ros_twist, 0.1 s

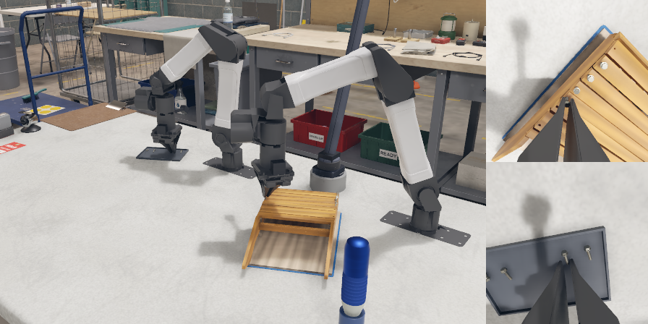R 91 -532 15, 1 0 -100, -47 88 -1, 9. L 272 -11 83, 2 -1 -100, -82 58 -2, 6. Camera 1151 657 618, -71 -59 -38, -64 77 -2

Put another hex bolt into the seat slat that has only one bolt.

right_twist: {linear: {x: 0.000, y: 0.000, z: 0.000}, angular: {x: 0.00, y: 0.00, z: 0.00}}
right_gripper: {position: 0.009}
left_twist: {linear: {x: 0.003, y: -0.004, z: 0.000}, angular: {x: 0.00, y: 0.00, z: 0.07}}
left_gripper: {position: 0.002}
